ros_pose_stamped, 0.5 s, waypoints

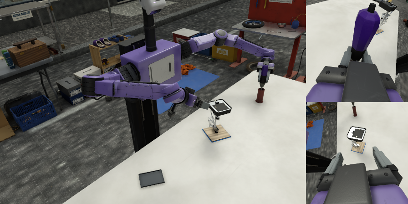R 490 -122 1071, 0 79 -61, 100 0 0, 94. L 500 507 920, 35 -84 -42, -92 -39 1, 34. Base. Camera 1079 -856 1700, -65 52 -55, 67 74 -9
right_pose: {position: {x: 0.4905, y: -0.1223, z: 1.0715}, orientation: {x: -0.636, y: -0.634, z: -0.310, w: 0.312}}
right_gripper: {position: 0.0938}
left_pose: {position: {x: 0.5000, y: 0.5066, z: 0.9202}, orientation: {x: 0.703, y: -0.466, z: 0.446, w: 0.300}}
left_gripper: {position: 0.0340}
base: {forward: 0.0000, left: 0.0000, turn_left: 0.000}

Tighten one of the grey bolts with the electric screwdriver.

right_pose: {position: {x: 0.4899, y: -0.1229, z: 1.0714}, orientation: {x: -0.634, y: -0.633, z: -0.315, w: 0.313}}
right_gripper: {position: 0.0940}
left_pose: {position: {x: 0.4953, y: 0.4644, z: 1.0285}, orientation: {x: 0.702, y: -0.461, z: 0.454, w: 0.299}}
left_gripper: {position: 0.0240}
base: {forward: 0.0000, left: 0.0000, turn_left: 0.001}
